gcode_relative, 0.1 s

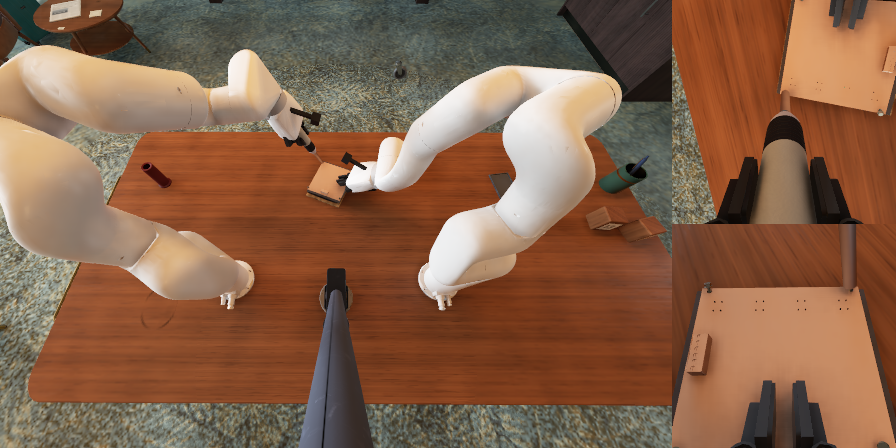R 413 -27 57, 31 71 -64, 92 -40 0, 10. L 478 116 210, 19 -32 -93, -94 21 -27, 31. Camera -100 0 786, 42 0 -91, 0 -100 0

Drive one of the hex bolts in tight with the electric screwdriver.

T2 G91 G1 X0.0 Y0.0 Z0.0 A0.0 B0.0 C0.0 S0.0
